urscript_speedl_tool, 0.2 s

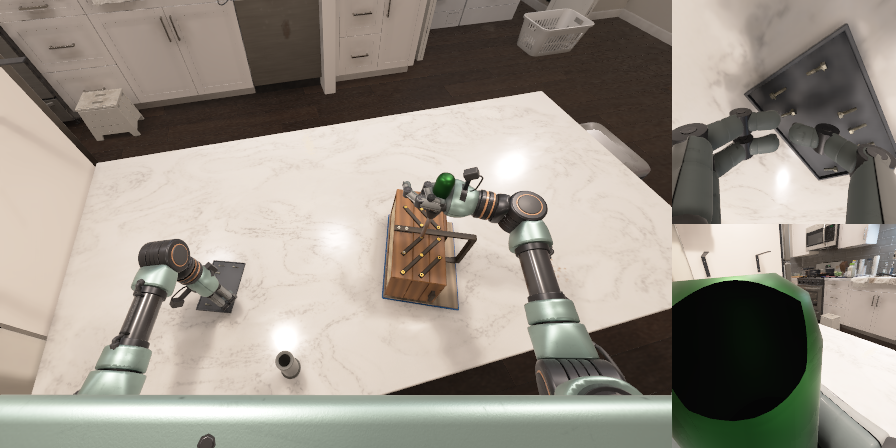R 151 486 425, -94 4 33, 33 2 94, 0, tips 0 6 137, 12 -31 60, -12 -31 61. L -296 765 283, 23 97 1, -72 16 68, 7, tips 0 13 130, 12 -11 130, -12 -11 130. Base. Head 0 56. Camera 786, 0 83 56, 100 0 0

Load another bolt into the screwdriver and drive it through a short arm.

speedl(in_tool([0.000, 0.000, 0.000, 0.00, 0.00, 0.00]), a=5) # right
rq_move(255) # right
set_thumb([0.000, 0.000, 0.000]) # right
set_index([0.000, 0.000, 0.000]) # right
set_middle([0.000, 0.000, 0.000]) # right
speedl(in_tool([0.000, 0.000, 0.000, 0.00, 0.00, 0.00]), a=5) # left
rq_move(241) # left
set_thumb([0.000, 0.000, 0.000]) # left
set_index([0.000, 0.000, 0.000]) # left
set_middle([0.000, 0.000, 0.000]) # left
set_base([0.000, 0.000, 0.00])
set_head([0.00, 0.00])
